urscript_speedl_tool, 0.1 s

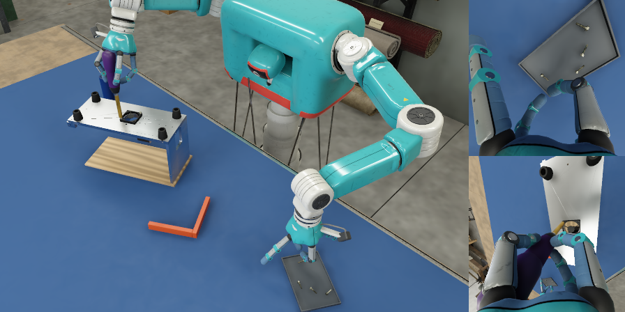R -310 615 994, -21 90 -37, 93 30 21, 24, tips 0 -22 120, 16 0 118, 0 15 118, -20 0 120. L 165 865 628, 0 100 0, 35 0 -94, 6, tips 0 10 111, 96 0 108, 0 -10 111, -96 0 108. Base. Camera 910, 0 66 75, 100 -1 0

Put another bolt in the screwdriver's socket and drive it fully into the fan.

speedl(in_tool([-0.004, 0.013, 0.007, 0.00, 0.00, 0.00]), a=5) # right
rq_move(237) # right
set_thumb([0.000, 0.000, 0.000]) # right
set_index([0.000, 0.000, 0.000]) # right
set_middle([0.000, 0.000, 0.000]) # right
set_ring([0.000, 0.000, 0.000]) # right
speedl(in_tool([0.000, 0.000, 0.000, 0.00, 0.00, 0.00]), a=5) # left
rq_move(242) # left
set_thumb([0.000, 0.000, 0.000]) # left
set_index([0.000, 0.000, 0.000]) # left
set_middle([0.000, 0.000, 0.000]) # left
set_ring([0.000, 0.000, 0.000]) # left
set_base([0.000, 0.000, 0.00])
